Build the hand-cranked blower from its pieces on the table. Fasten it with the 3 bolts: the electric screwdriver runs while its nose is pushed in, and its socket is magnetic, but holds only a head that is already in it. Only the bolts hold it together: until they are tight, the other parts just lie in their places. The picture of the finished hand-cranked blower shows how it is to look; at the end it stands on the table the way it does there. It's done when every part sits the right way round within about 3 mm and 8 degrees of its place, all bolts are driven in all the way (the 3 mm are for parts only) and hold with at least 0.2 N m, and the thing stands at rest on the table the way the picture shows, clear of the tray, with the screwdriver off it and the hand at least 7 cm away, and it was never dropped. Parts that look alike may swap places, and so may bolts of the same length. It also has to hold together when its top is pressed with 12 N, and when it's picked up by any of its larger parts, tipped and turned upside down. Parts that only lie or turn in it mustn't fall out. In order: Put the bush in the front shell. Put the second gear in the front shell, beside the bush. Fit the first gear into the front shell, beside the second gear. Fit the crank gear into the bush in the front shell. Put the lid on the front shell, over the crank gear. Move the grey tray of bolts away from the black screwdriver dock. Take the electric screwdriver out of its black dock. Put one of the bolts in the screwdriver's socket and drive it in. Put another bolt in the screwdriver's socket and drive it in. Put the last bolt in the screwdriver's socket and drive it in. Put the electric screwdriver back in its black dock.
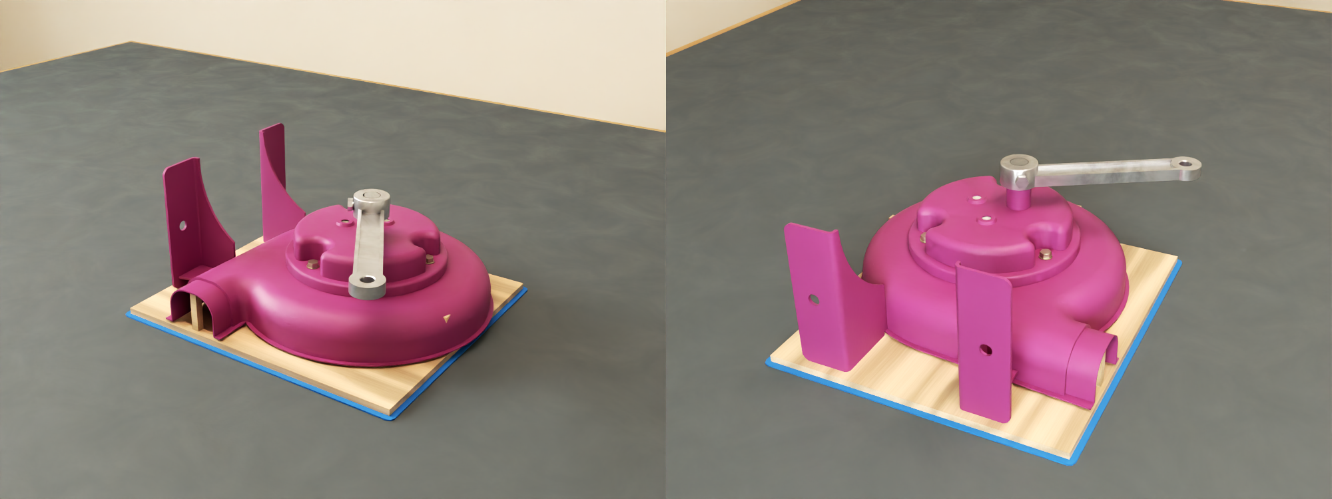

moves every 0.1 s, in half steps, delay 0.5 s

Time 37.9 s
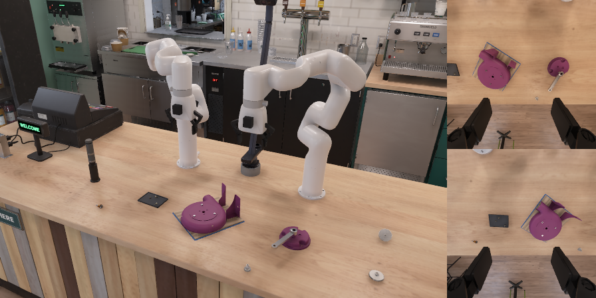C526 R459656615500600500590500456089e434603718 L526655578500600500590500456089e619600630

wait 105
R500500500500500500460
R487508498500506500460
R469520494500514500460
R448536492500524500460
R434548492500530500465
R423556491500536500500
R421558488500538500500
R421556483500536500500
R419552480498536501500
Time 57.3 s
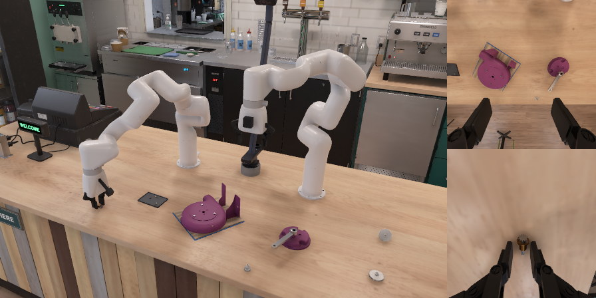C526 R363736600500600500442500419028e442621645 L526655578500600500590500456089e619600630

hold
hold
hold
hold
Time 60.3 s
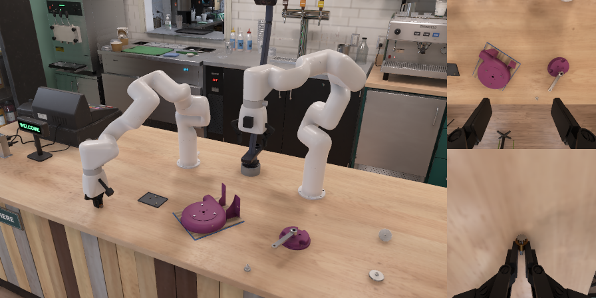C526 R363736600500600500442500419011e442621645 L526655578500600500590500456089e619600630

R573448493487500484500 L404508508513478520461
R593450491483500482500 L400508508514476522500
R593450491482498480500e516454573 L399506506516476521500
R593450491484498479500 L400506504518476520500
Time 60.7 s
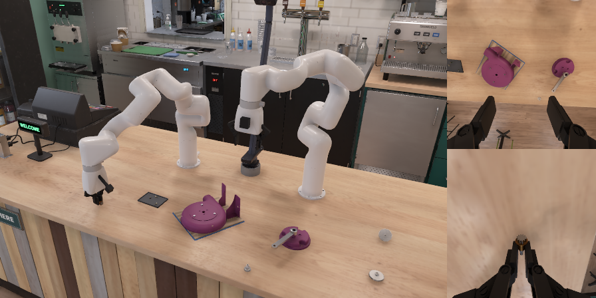C526 R365729600500600499442499419011e445617650 L518655578494600503592507462070e613599628

R595446488484498479500 L401506505518476522500
R597442482482498480500 L405504505518476522500
R595444483482500480500 L413502503517480518500
R595442483482500480500 L426502501516482517500
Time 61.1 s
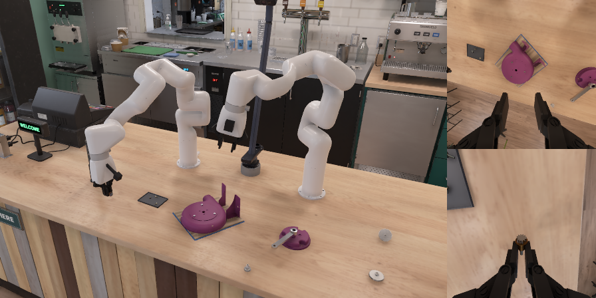C526 R381717598511599488442497419011e449606664 L497657580479597511595523480033e602598624

R594442486484498479500 L445504502511486512500
R594442486482498480500 L466502500507492510500
R599442486482498478500 L485500501
R601446485482498480500 L497500499
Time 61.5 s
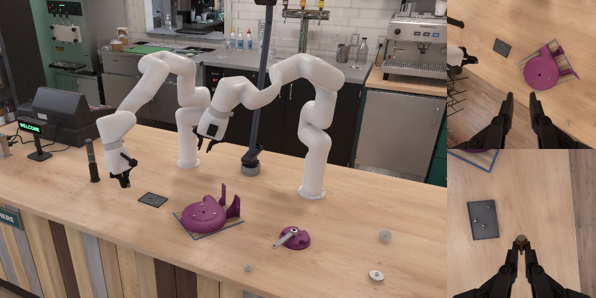C526 R402705595526594476442495419011e448600684 L476658581463591518593537501026e591599620

R602448487482498480500
R600450488482498480500e476512556
R591450488482500480500
R576452489484500483500
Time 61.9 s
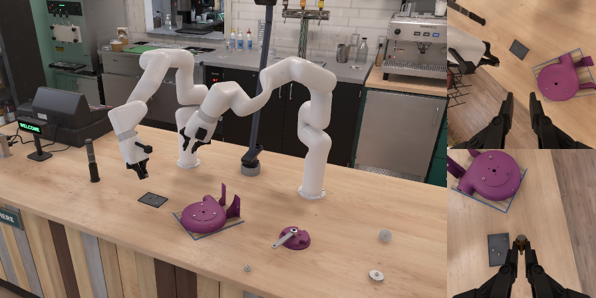C526 R422693592539585464442493419011e444599701 L466658582455587522589543512026e587600619

R557464492487500489500
R536476495491500491500
R515490499
hold
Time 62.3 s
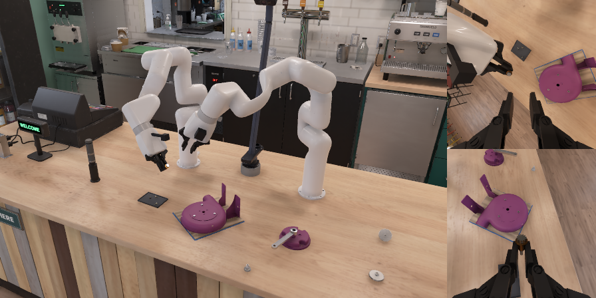C526 R444681589551573455442491419011e440601712 L465658582455586522589544512026e587600619

hold
hold
hold
hold
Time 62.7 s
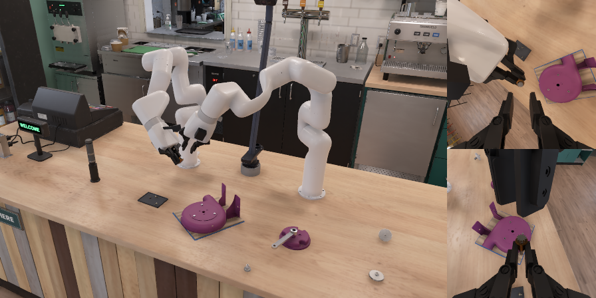C526 R455674587557565449441489420011e438602716 L466658582455586522589544512026e587600619

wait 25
L493514504
L486530508497498499500
L482538514
L482528512497500499500
L485526506
L487524505
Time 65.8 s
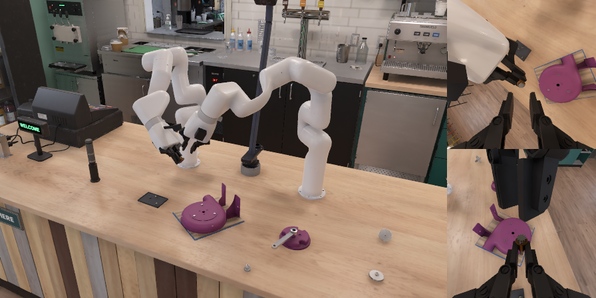C526 R455674587557565449441489420011e438602716 L465659581454586522589544512026e586600619

L492514502
hold
hold
hold
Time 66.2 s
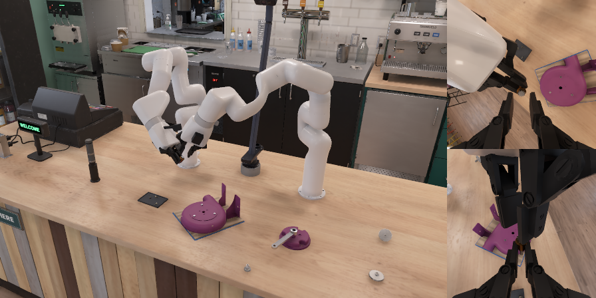C526 R455674587557565449441489420011e438602716 L462666584455587520590543511026e583601618

hold
L500500500
hold
hold
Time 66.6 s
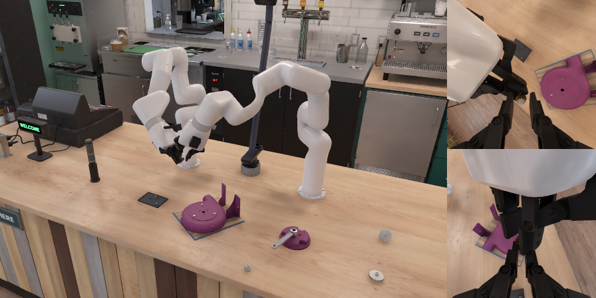C526 R455674587557565449441489420011e438602716 L460668584455587520589543511026e582601618

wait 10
L500500500500500500474
hold
hold
hold
hold
hold
hold
hold
hold
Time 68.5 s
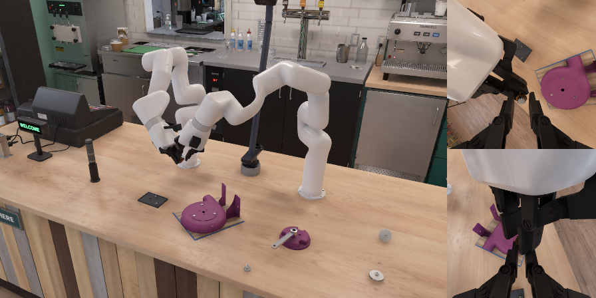C526 R455674587557565449441489420011e438602716 L460668584455587520589543511015e582601618

hold
hold
hold
hold
